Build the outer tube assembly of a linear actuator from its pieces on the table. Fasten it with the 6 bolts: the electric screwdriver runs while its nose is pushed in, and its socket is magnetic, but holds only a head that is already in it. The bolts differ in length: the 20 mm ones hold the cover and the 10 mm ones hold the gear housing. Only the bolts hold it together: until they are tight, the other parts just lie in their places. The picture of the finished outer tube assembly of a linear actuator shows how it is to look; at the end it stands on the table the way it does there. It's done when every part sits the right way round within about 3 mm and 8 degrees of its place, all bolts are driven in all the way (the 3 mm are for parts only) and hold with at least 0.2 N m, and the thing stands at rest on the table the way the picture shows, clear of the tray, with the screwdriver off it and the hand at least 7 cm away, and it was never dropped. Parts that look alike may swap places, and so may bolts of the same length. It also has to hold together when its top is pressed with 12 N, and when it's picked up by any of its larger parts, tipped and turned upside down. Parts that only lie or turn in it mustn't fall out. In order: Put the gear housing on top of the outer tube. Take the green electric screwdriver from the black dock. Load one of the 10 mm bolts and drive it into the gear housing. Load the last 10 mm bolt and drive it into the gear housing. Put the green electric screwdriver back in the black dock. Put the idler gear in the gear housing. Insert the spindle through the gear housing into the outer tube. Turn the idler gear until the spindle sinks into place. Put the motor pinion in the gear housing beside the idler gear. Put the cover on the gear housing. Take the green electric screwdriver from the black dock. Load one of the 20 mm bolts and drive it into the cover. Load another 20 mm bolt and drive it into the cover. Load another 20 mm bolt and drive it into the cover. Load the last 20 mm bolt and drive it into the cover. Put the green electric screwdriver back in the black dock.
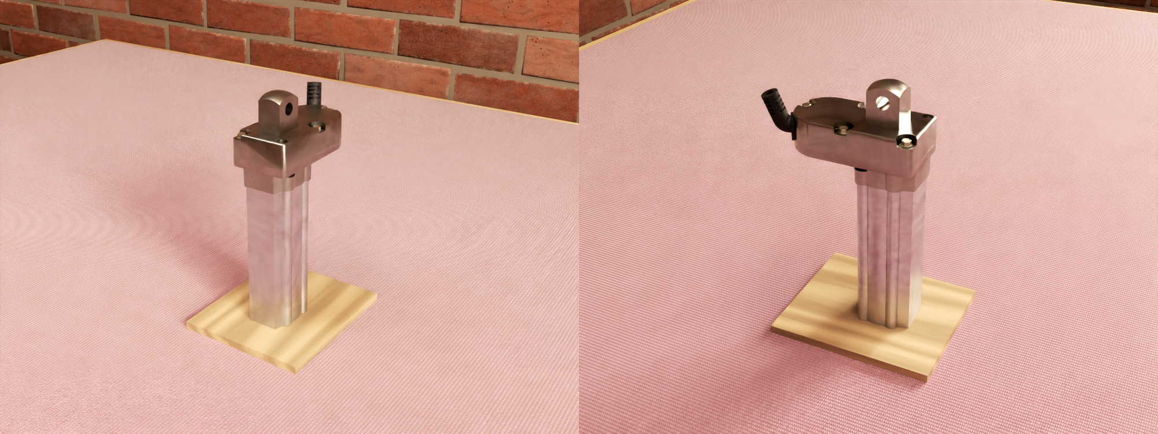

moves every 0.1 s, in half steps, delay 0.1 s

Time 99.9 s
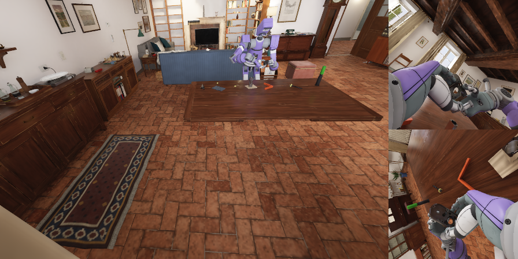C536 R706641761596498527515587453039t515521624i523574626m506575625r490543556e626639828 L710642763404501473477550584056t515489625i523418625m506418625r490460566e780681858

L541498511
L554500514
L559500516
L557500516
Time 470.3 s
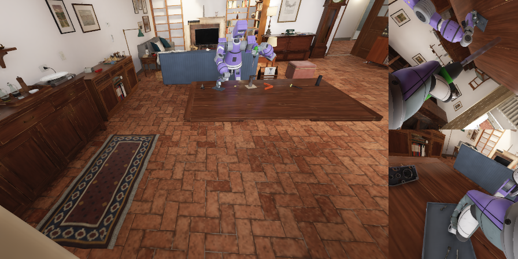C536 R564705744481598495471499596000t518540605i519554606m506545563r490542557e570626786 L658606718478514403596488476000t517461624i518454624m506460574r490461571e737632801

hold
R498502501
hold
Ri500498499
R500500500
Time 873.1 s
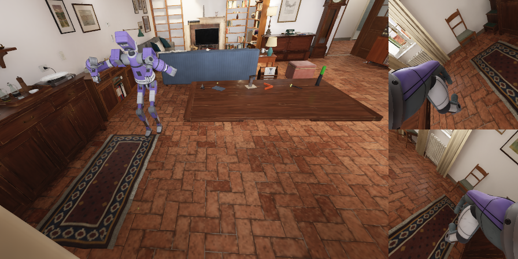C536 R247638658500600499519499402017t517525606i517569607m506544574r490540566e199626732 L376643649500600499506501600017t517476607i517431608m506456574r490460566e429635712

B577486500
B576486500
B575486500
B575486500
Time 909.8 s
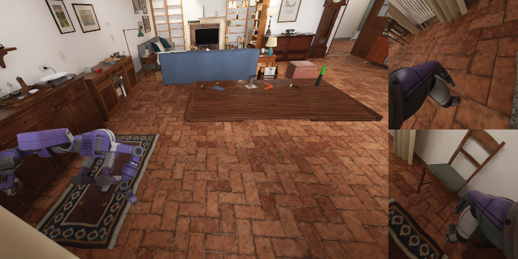C536 R181735413500600500518500402017t517525606i517569607m506544574r490540566e126712487 L345838443492598516428483567015t515475624i515432625m506456574r490460566e355745512

L489582568494472501500
L492580560493474499500
L491586558494474501500e429540519
L489590546496480500500
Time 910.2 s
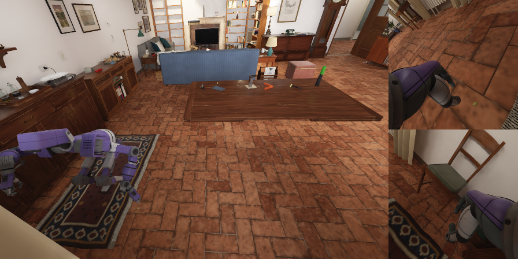C536 R181735413500600500518500402017t517525606i517569607m506544574r490540566e126712487 L342856457489599509416486552015t515475624i515432625m506456574r490460566e341754520

L490590529497488499500
L489578514
L492558506e472530469
L493536504500500500500
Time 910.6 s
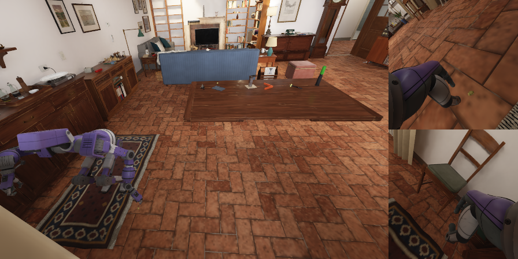C536 R181735413500600500518500402017t517525606i517569607m506544574r490540566e126712487 L340874464488599506411486544015t515475624i515432625m506456574r490460566e328763517

hold
L500502500
hold
hold
hold
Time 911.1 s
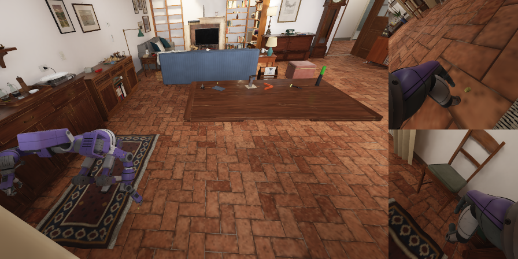C536 R181735413500600500518500402017t517525606i517569607m506544574r490540566e126712487 L339879464488599506411486544015t515475624i515432625m506456574r490460566e326766514

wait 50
L499502498
L496510491
L491520482
L488532477500502500500
L486540476
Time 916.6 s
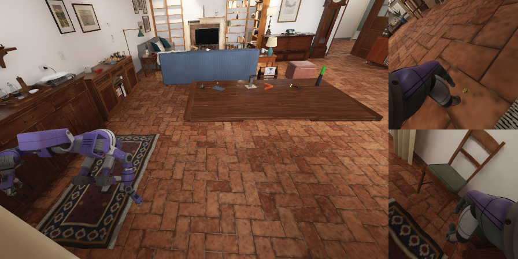C536 R181735413500600500518500402017t517525606i517569607m506544574r490540566e126712487 L338881462488599506411486544015t515475624i515432625m506456574r490460566e325767512

L489536483500502500500
L496526493
L502512499
L500504500
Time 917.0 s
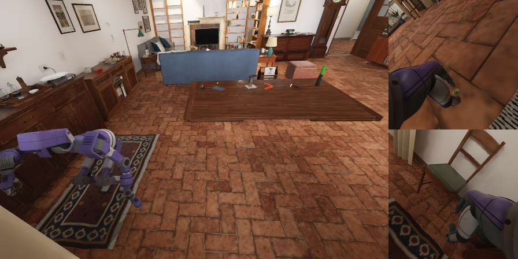C536 R181735413500600500518500402017t517525606i517569607m506544574r490540566e126712487 L336888459488599506412486546015t515475624i515432625m506456574r490460566e320772504

hold
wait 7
L500502500
L500504500
L500504500
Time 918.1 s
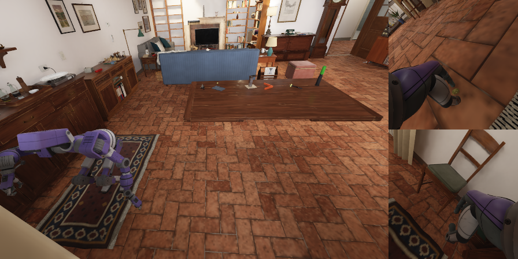C536 R181735413500600500518500402017t517525606i517569607m506544574r490540566e126712487 L336889459488599506412486545015t515475624i515432625m506456574r490460566e320772503

hold
L500502500
L500504500
L500504500
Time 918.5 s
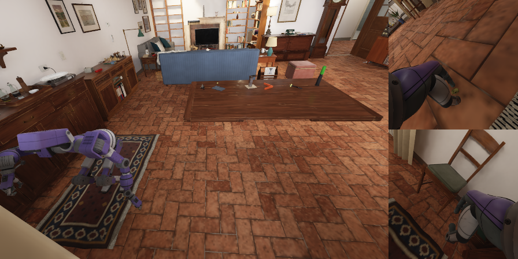C536 R181735413500600500518500402017t517525606i517569607m506544574r490540566e126712487 L336890459488599506412486545015t515475624i515432625m506456574r490460566e319772502

L500500500
Li499499501
hold
hold
hold
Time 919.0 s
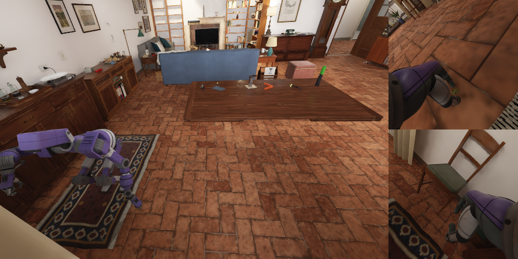C536 R181735413500600500518500402017t517525606i517569607m506544574r490540566e126712487 L336890459488599506412486546015t515475624i515433626m506456574r490460566e319772502

hold
hold
Li500498500
hold
hold
hold
Li499498500
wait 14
Li499498501
hold
hold
hold
hold
Li500497500
hold
hold
hold
Li499497500
hold
hold
hold
hold
hold
hold
hold
hold
hold
hold
hold
hold
hold
Li500498501
Lt500499500
L499500503497500495500t500498500i500500501
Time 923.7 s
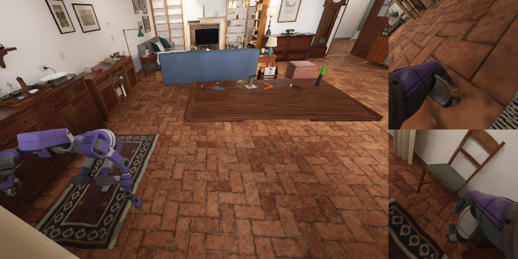C536 R181735413500600500518500402017t517525606i517569607m506544574r490540566e126712487 L336890459488599506412486545016t515475624i515432625m506456574r490460566e319772502

L498502505492498488500t501493499i501505499m500500499r500500498
L496502504492498488500t501490498i501510498m500500497r500500497
Lt501491498i501510497r500500497
Lm500500497r500500497
